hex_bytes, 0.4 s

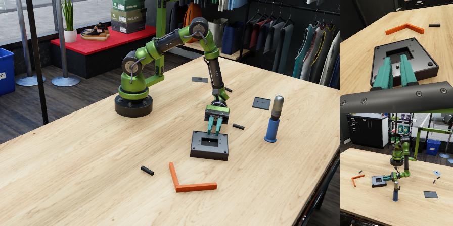R 202 682 1132, -23 24 -94, -97 0 24, 20. Camera 732, 2 48 88, 100 -5 0

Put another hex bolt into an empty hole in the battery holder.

7EB7FB81B800800800C93
